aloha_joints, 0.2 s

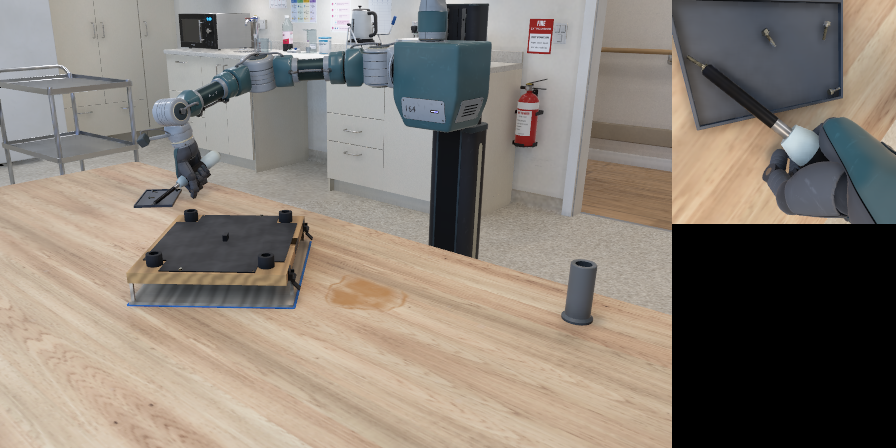R joints 86 56 -101 65 -79 92 -82, 536 -357 16, -21 67 -71, -17 -74 -65, 0, tips 35 64 103, 20 38 67, 5 37 67, -10 33 63, -22 32 59. Torso joints 577. Base. Camera 1443 988 472, -68 -66 -32, -69 72 -1
[1.509, 0.976, -1.757, 1.138, -1.375, 1.597, -1.433, 0.00, 0.035, 0.064, 0.103, 0.020, 0.038, 0.067, 0.005, 0.037, 0.067, -0.010, 0.033, 0.063, -0.022, 0.032, 0.059, 0.577, 0.000, 0.000, 0.000]

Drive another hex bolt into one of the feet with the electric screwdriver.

[1.506, 0.951, -1.753, 1.110, -1.363, 1.602, -1.383, 0.00, 0.034, 0.065, 0.102, 0.020, 0.046, 0.057, 0.005, 0.045, 0.061, -0.011, 0.042, 0.055, -0.021, 0.040, 0.048, 0.577, 0.000, 0.000, 0.000]
